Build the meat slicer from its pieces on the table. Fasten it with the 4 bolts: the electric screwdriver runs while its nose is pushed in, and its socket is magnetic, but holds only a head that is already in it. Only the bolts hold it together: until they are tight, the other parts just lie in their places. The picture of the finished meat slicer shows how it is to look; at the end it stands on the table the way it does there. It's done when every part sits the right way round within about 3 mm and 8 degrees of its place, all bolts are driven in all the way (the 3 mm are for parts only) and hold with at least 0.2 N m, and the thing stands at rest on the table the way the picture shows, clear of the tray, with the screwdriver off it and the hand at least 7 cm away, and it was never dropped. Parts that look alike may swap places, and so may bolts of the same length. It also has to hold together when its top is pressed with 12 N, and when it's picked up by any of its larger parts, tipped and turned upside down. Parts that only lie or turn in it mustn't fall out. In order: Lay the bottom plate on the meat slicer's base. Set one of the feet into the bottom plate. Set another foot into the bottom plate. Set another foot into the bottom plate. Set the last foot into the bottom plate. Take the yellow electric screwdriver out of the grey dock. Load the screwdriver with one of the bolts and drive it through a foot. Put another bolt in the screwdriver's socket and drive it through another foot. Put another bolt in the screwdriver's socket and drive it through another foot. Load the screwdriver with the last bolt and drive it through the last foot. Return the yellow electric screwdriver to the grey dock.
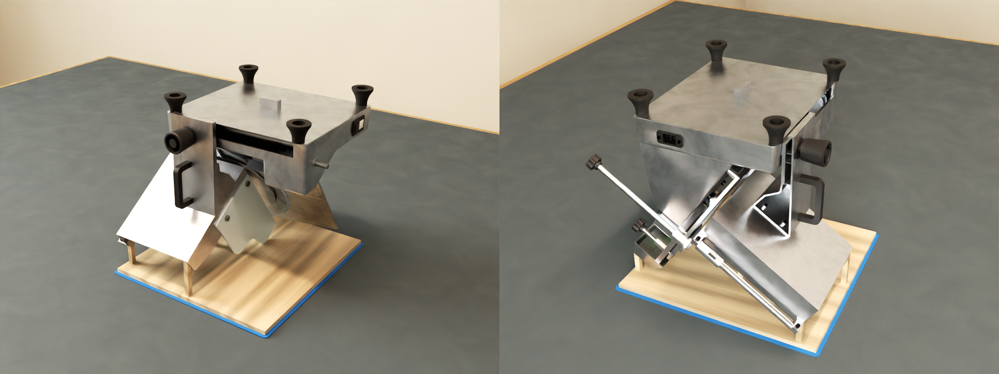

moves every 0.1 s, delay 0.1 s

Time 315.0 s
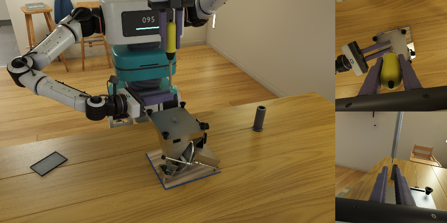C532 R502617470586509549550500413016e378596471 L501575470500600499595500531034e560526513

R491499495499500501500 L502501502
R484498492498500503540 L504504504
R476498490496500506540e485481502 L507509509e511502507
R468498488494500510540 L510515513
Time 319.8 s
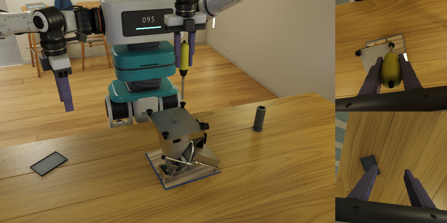C532 R418614445500600500550500413060e356561485 L513596484500600499595500531034e578534521

hold
hold
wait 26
L500500501
L500501501
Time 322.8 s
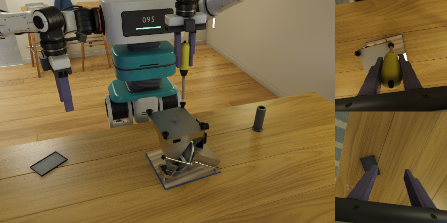C532 R418614445500600500550500413060e356561485 L513596484500600499595500531034e578534521

L500503500
L500505500
L500507500
L500507500
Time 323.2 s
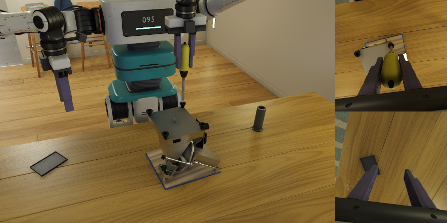C532 R418614445500600500550500413060e356561485 L513597484500600499595500531034e578535520

L500506500
L500505500
L500503500
L500501501
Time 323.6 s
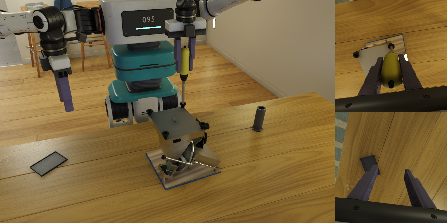C532 R418614445500600500550500413060e356561485 L513601484500600499595500531034e579536520

hold
hold
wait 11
L501500499
L501501500
